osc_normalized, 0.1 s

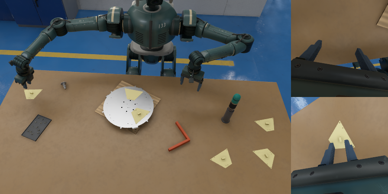R 365 -722 91, -6 -26 -96, -97 23 0, 28. L 345 241 141, 1 0 -100, -43 -90 0, 91. Base. Camera 1229 51 1173, -60 -4 -80, -7 100 0

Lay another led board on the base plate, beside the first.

[0.000, -0.012, -0.096, 0.000, 0.000, 0.000, 0.49, 0.000, 0.000, 0.000, 0.000, 0.000, 0.000, -0.66, 0.000, 0.000, 0.000]
